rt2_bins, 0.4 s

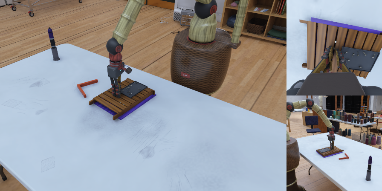R 606 -207 57, 0 -1 -100, -99 -13 0, 11. Base. Camera 1427 565 828, -66 -48 -58, -59 81 0

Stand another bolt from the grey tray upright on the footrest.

0 128 128 128 128 128 128 239 128 128 128
